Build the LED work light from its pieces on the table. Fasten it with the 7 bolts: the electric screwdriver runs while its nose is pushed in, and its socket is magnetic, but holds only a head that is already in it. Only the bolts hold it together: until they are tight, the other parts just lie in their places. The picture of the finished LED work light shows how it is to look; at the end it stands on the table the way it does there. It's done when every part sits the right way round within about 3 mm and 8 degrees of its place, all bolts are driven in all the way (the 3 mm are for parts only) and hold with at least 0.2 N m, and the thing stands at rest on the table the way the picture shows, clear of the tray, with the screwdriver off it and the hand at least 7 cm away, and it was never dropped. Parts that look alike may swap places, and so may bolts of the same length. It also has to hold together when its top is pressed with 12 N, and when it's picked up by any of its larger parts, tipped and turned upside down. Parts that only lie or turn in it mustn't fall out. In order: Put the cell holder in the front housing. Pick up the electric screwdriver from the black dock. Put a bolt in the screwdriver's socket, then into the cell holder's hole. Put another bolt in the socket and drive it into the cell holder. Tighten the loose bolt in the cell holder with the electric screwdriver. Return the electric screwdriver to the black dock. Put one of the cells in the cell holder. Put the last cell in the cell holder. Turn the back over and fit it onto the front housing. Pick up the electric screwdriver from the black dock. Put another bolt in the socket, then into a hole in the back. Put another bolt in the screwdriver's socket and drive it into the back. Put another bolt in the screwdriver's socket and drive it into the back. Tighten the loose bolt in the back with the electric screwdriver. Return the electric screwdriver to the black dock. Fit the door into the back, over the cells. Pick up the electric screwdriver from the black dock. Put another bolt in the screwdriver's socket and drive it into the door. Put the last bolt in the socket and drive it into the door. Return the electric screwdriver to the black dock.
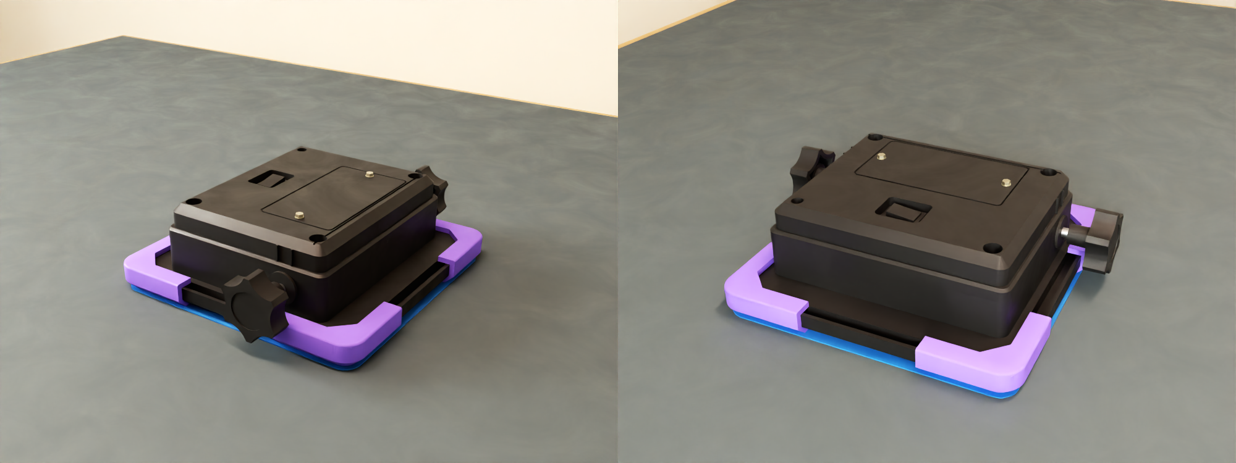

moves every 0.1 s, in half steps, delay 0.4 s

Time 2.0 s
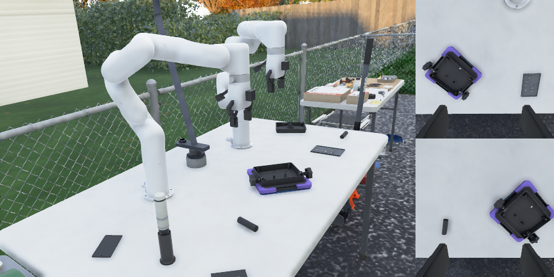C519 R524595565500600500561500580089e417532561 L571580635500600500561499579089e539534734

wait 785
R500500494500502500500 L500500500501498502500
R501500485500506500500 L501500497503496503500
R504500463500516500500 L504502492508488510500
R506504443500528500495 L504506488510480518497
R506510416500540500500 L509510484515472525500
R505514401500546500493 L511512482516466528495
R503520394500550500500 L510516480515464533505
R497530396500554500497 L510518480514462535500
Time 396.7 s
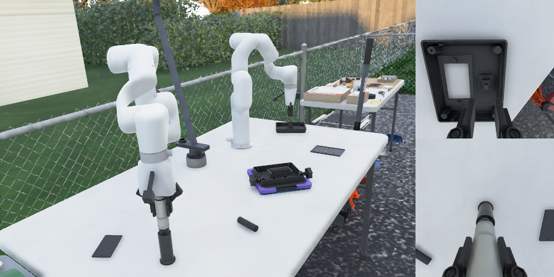C519 R456627469501600498401501513033e436529567 L619646770499600500519500598026e549530713

R500508500
hold
R501506502500500500500
R499506503
R500498500
hold
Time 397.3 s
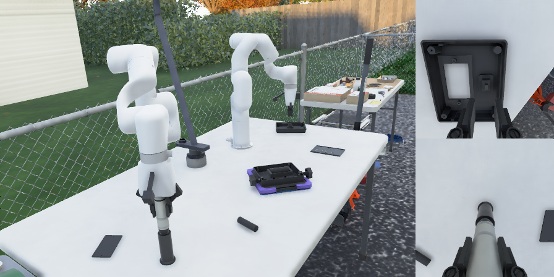C519 R456628469501600498401501513033e436529567 L619646770499600501519500598026e549530713

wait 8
R500496500
hold
R500496500500500500525
hold
hold
hold
hold
hold
R500502500
hold
hold
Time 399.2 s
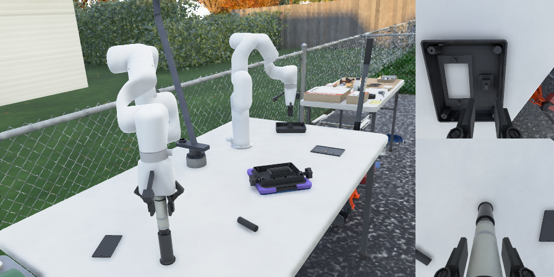C519 R456627468501600498401501513050e435529567 L619646770499600501519500598026e549530713

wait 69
R500496500
R500492500
R500478500
R499466503
R501448502
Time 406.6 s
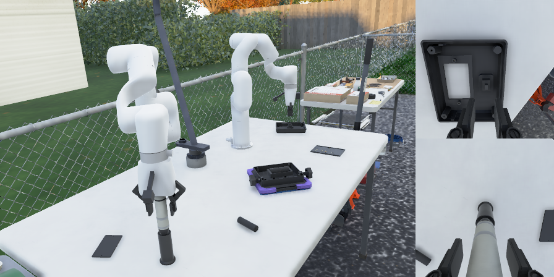C519 R456627469501600498401501513058e436529567 L619646770499600501519500598026e549530713

R504436501500500500505
R516428503500504500500
R528432508502508499506
R548442518503512501500
R565454525503516501505
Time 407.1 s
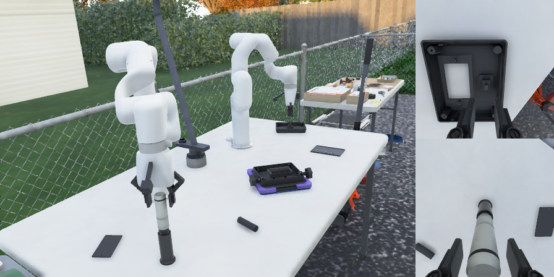C519 R456619469501600498401501513058e434528570 L619646770499600501519500598026e548530713

R580476539503520501500
R583496548500524500505
R580524556502522499500
R573544560502522499505
R568558566502522499500
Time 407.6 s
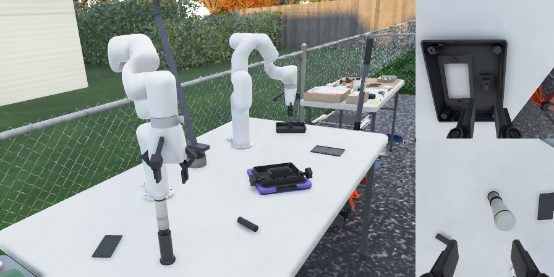C519 R467604473501600498403501523069e433528574 L619646770499600501519500598026e548530713

R560562566500524500504
R554570568500524500500
R549572566500522500504
R543576566502522499500
R539574565500522500500
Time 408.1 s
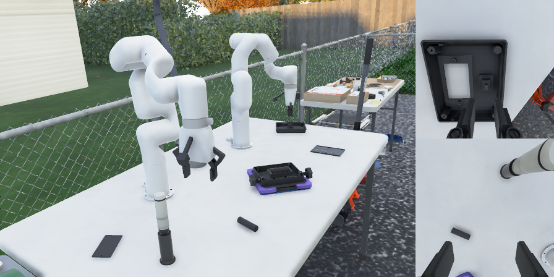C519 R487613488500600499410501543081e433529578 L619646770499600501519500598026e548530713

R535580566500524500500
R531580568499522498500
R524582566501524497500
R520580567501522497500
R513570559500520500500
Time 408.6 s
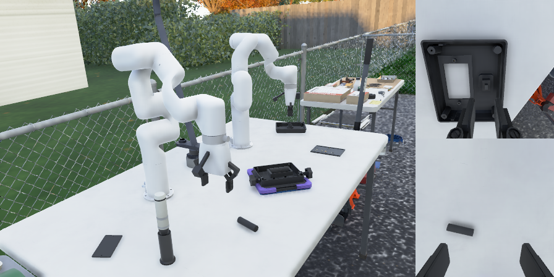C519 R498632506499600500420499560088e434529579 L619646770499600501519500598026e549530713

R506562555500518500500
R502544537499512498500
R501530527501506497500
R501512508499504498500
R499504504
